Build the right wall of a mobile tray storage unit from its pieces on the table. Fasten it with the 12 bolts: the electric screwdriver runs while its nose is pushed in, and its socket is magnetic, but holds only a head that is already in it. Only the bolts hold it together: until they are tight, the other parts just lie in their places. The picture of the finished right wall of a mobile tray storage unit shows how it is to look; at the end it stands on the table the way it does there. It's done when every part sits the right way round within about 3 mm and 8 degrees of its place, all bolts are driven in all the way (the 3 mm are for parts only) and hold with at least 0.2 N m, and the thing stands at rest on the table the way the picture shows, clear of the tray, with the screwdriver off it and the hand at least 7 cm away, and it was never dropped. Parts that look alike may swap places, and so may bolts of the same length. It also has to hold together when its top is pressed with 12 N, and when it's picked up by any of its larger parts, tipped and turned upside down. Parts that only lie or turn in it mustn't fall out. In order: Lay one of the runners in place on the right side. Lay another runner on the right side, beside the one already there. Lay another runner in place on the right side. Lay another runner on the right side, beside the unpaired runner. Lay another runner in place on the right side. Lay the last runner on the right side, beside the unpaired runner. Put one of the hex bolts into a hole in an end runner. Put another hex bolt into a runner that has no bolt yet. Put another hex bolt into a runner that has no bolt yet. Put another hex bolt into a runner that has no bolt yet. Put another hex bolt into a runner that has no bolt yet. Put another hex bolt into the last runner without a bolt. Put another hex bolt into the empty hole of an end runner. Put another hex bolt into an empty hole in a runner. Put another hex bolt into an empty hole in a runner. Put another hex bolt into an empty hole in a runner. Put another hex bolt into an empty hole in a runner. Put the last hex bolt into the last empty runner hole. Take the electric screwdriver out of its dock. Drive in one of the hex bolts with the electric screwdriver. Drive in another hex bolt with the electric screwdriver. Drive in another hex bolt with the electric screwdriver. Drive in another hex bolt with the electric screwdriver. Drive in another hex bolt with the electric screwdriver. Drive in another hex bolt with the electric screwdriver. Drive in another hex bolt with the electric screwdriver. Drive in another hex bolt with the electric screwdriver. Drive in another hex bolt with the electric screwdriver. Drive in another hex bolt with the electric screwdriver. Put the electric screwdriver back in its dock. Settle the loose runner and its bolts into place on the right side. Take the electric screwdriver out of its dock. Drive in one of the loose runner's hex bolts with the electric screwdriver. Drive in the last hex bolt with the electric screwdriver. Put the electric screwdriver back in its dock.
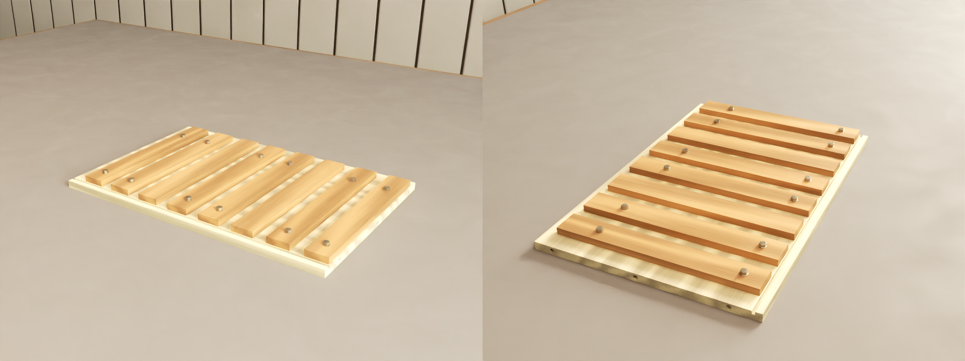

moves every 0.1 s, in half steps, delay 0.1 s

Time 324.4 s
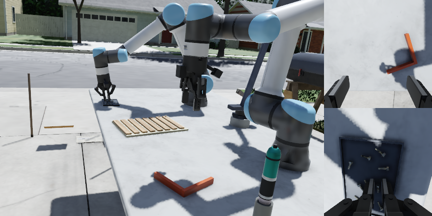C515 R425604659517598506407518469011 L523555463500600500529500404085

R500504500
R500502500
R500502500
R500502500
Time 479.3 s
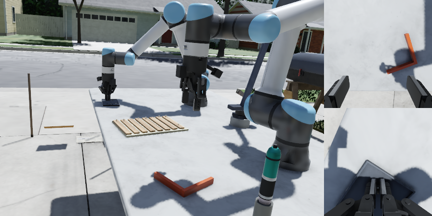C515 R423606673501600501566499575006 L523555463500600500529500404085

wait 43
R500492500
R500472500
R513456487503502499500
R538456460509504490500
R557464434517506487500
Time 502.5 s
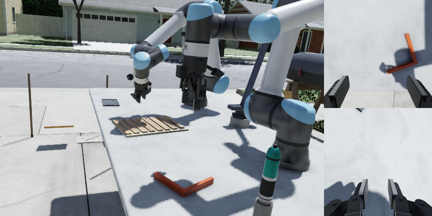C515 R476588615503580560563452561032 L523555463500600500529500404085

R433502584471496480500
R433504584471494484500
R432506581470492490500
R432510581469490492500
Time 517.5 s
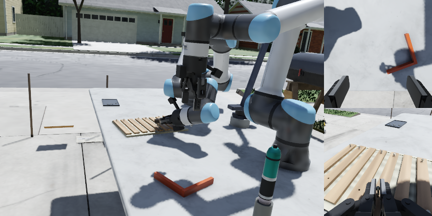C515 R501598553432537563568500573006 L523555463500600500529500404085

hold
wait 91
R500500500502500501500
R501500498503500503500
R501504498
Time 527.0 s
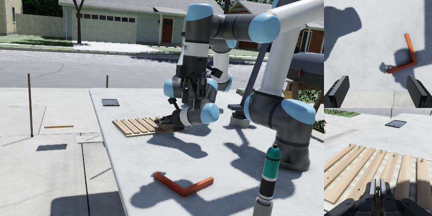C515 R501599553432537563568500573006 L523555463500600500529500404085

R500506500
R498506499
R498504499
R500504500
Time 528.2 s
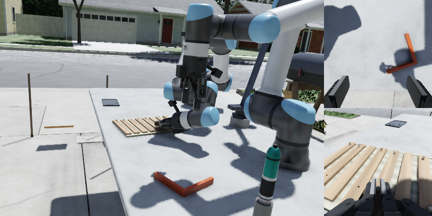C515 R501601553431535564568500573006 L523555463500600500529500404085

hold
hold
hold
hold
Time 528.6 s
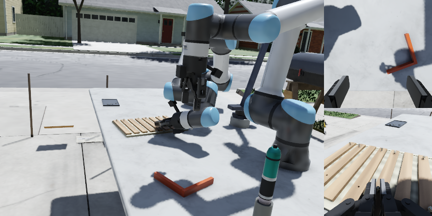C515 R501601553431535564568500573006 L523555463500600500529500404085

hold
hold
hold
hold
hold
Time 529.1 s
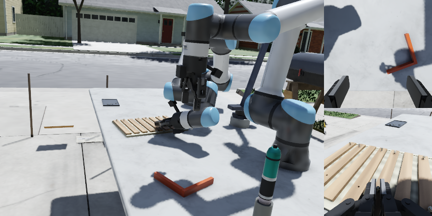C515 R501601553431535564568500573006 L523555463500600500529500404085

hold
R500502500500500500514
R500502500500500500513
hold
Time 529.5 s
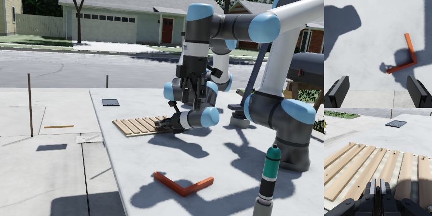C515 R501601553431535564568500573006 L523555463500600500529500404085

hold
hold
hold
hold
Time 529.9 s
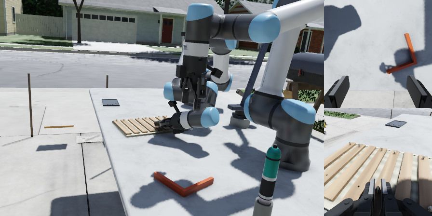C515 R501601553431535564568500573020 L523555463500600500529500404085

hold
hold
hold
hold
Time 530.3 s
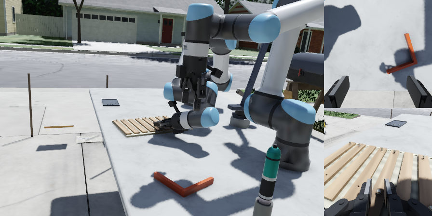C515 R501601553431535564568500573019 L523555463500600500529500404085

hold
hold
hold
hold
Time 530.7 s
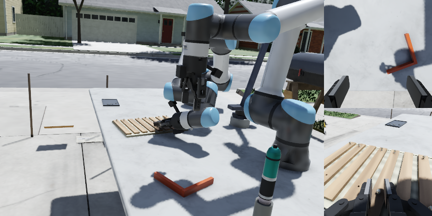C515 R501601553431535564568500573019 L523555463500600500529500404085

hold
hold
hold
hold
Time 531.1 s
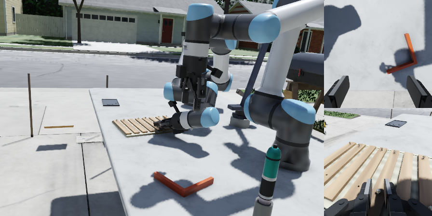C515 R501601553431535564568500573019 L523555463500600500529500404085

hold
hold
hold
hold
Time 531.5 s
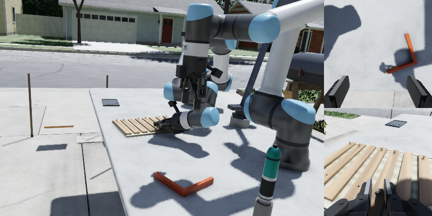C515 R501601553431535564568500573019 L523555463500600500529500404085

hold
hold
hold
hold
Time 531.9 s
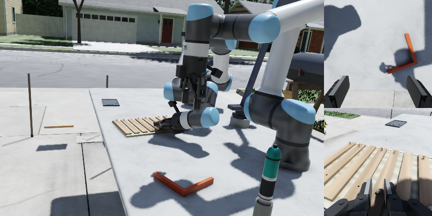C515 R501601553431535564568500573019 L523555463500600500529500404085

hold
R500498500
R500482500
R497464503499502497500
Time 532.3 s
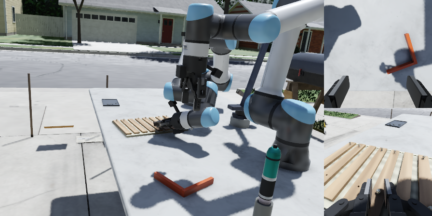C515 R501601553431535564568500573019 L523555463500600500529500404085

R480458523500508485500
R461462550503516472513
R448470569502522461500
R444478576498524455500 L500500500
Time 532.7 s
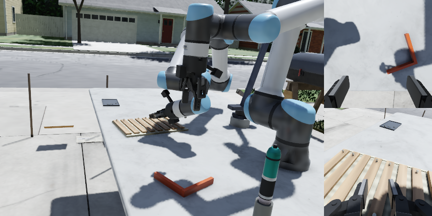C515 R495592560442543569573489568032 L523555463500600500529500404085

R441484580494522452500
R441486580492518453500
R441488580485516455500
R439492579481514456500
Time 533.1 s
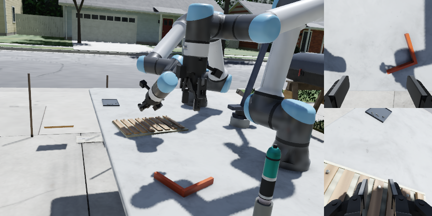C515 R482589577472562574574465557032 L523555463500600500529500404085

R439494579477508459500
R439496579472504462500
R439496579469502467500
R439500579466500470500
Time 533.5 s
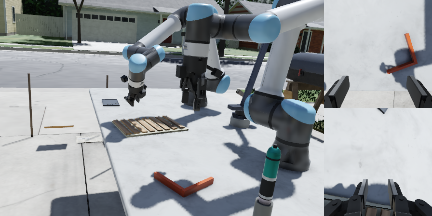C515 R469588595498579562565455561032 L523555463500600500529500404085

R439500579464496476500
R438502577462492481500
R438504575461490485500
R435508578459488489500
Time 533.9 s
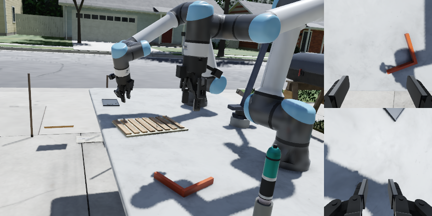C515 R456588612511592538555462574032 L523555463500600500529500404085

R434512580459486497500
R435512578461484502500
R438514577464482507500
R437516578464480514500
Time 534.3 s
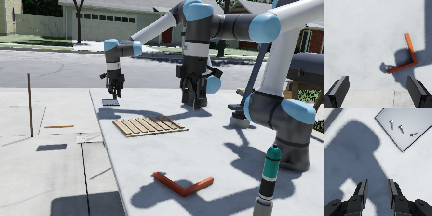C515 R442591629511599511545485588032 L523555463500600500529500404085

R441518571469480517500
R446518564473482519500
R456522553478486516500
R466526540486490512500
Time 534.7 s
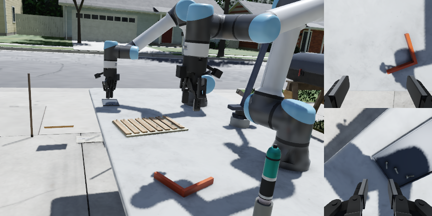C515 R430595644500599489533510594032 L523555463500600500529500404085

R483530522491494508500
R494528506
R500522500
R501514498
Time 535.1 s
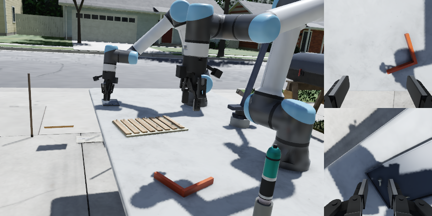C515 R426600648496599483529517594032 L523555463500600500529500404085

R500508500
hold
hold
hold
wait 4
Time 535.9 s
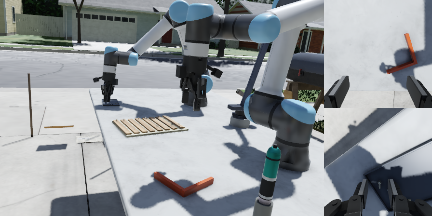C515 R426602648496599484529517594032 L523555463500600500529500404085

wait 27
R500500500500500500479
R500500500500498500500
R497500501502496501500
R497502501
R500506500
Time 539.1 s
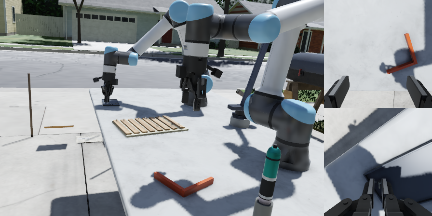C515 R426602648496599484527516595011 L523555463500600500529500404085

R500508500
R500510500
R500508500
R500506500
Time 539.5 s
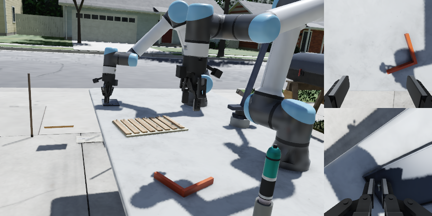C515 R426604648496599484527516595011 L523555463500600500529500404085

R500504500
R500504500
R500504500
R500504500
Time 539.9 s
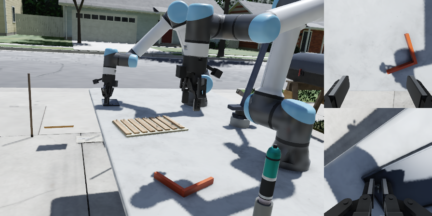C515 R426605648496599484527516595011 L523555463500600500529500404085

hold
R500502500499500502489
hold
hold
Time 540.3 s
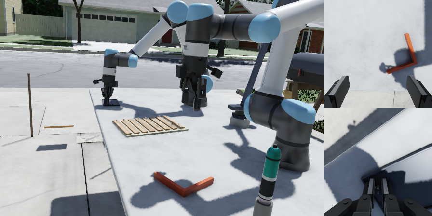C515 R426605648496599484527516595010 L523555463500600500529500404085

hold
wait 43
R500500500
R500486500
R501466498
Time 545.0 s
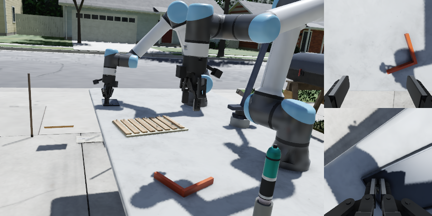C515 R426605648496599484527516595006 L523555463500600500529500404085

R511454478495516490500
R530456453488538477500
R544464436487554469500
R548472429488560465500
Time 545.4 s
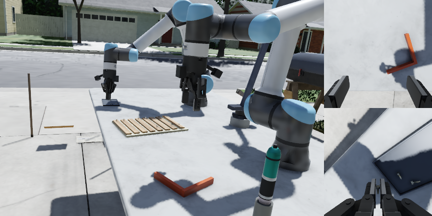C515 R430596641502598480546517587006 L523555463500600500529500404085

R549480427490560459500
R549482427491560457500
R548484429495560456500
R548486429500558456500
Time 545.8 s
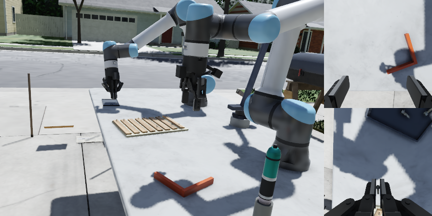C515 R441592626518593469583503556006 L523555463500600500529500404085

R545486431503558453500
R546486429505558451500
R547490431510554451500
R547492433512554449500
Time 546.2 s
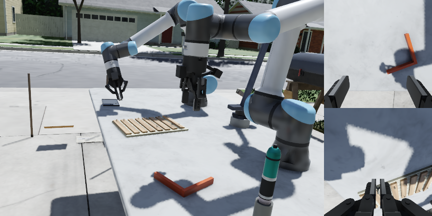C515 R451588610533586462594471516006 L523555463500600500529500404085

R545494433515552448500
R545494433518550449500
R547498433521548448500
R545498433523548449500
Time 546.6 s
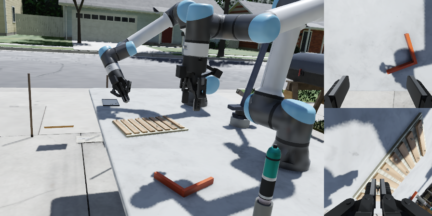C515 R461587596548577457575439475006 L523555463500600500529500404085

R542502434527546448500
R544502434529544448500
R544502436529542448500
R542502434532542447500
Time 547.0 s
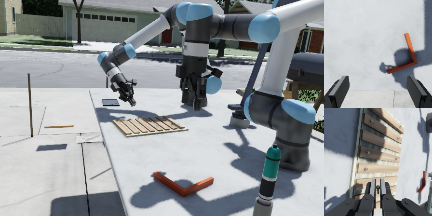C515 R470587582560566454535427441006 L523555463500600500529500404085

R542504436536538448500
R543506438537536449500
R541508438537536449500
R541510440540534448500
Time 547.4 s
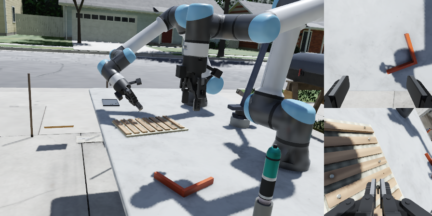C515 R480588568569554452488443419006 L523555463500600500529500404085

R539510443539530450500
R539512445538528453500
R533512450536526459500
R527514456533520464500
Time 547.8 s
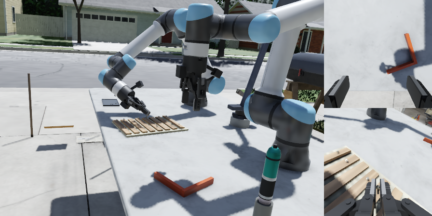C515 R488590556576543451455480413006 L523555463500600500529500404085

R518520470523514476500
R509528486511508487500
R504528495
R503522499
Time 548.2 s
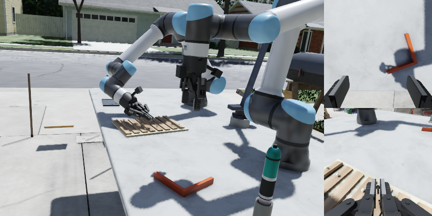C515 R492595550578538450446501416006 L523555463500600500529500404085

R500516500
R499512502
R500506500
R500504500
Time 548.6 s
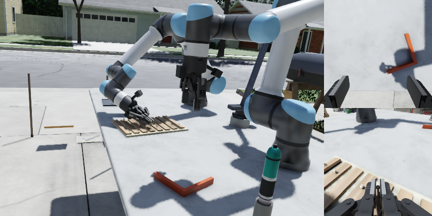C515 R492598550578538450445500416006 L523555463500600500529500404085

hold
hold
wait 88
R496500499503500499500
R492500499503500497500
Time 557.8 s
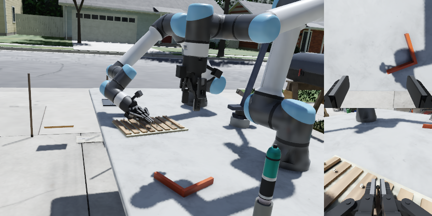C515 R492599550578538450445500416006 L523555463500600500529500404085

hold
hold
R500502500
R500506500
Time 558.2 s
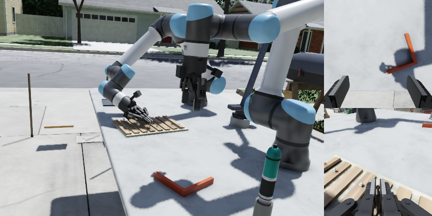C515 R491599550578538450445502416006 L523555463500600500529500404085

R500506500
R500504500
R500504500
hold
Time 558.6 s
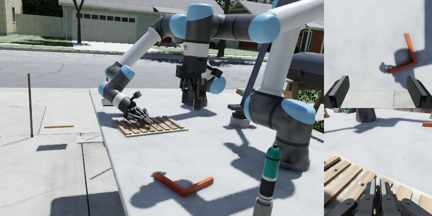C515 R491600550578537450446502416006 L523555463500600500529500404085

R500502500
R500502500
R500504500
hold
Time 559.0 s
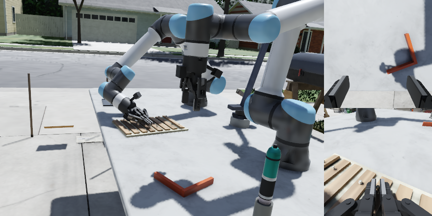C515 R491601550578537450446502416006 L523555463500600500529500404085

R500502500
hold
hold
hold
hold
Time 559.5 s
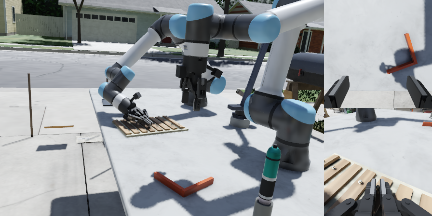C515 R491601550578537450445502416006 L523555463500600500529500404085

hold
hold
hold
hold
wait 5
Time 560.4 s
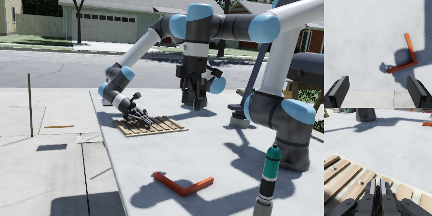C515 R491601550578537450445502416006 L523555463500600500529500404085

hold
hold
hold
hold
hold
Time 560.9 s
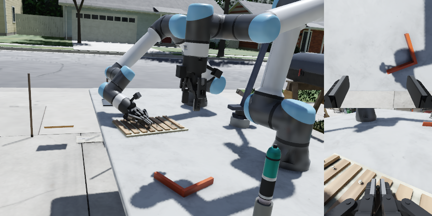C515 R491601550578537450445502416006 L523555463500600500529500404085

R500502500500500500514
R500502500500500500513
hold
hold
